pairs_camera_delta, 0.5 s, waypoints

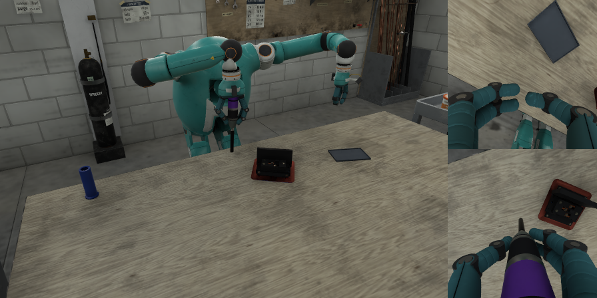R 30 -101 1077, 3 88 47, 98 -13 17, 22, tips 0 -21 145, 12 17 145, -12 19 146. L 502 -197 1354, 3 88 47, -59 40 -70, 7, tips 0 13 130, 12 -11 131, -12 -12 131. Base. Camera 664, -3 -88 -47

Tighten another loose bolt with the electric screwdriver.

R: position x=+79 y=+10 z=+29 rotation rx=+0.3 ry=+0.5 rz=-1.1 grip=-15 thumb thumb_x=+0 thumb_y=+30 thumb_z=-15 index index_x=+0 index_y=-22 index_z=-9 middle middle_x=+0 middle_y=-25 middle_z=-11 | L: position x=+0 y=+0 z=+0 grip=+1 thumb thumb_x=+0 thumb_y=+0 thumb_z=+0 index index_x=+0 index_y=+0 index_z=+0 middle middle_x=+0 middle_y=+0 middle_z=+0
